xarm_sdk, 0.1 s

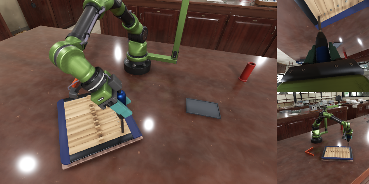R 487 109 164, -24 52 -82, -91 -41 1, 40. Camera 785 231 508, -72 -20 -66, -29 96 2
arm.set_servo_cartesian([487.2, 109.3, 163.9, 179.6, 35.2, -66.1])
arm.set_gripper_position(361)

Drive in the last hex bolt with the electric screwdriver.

arm.set_servo_cartesian([486.8, 109.0, 160.0, 179.6, 35.2, -66.1])
arm.set_gripper_position(271)
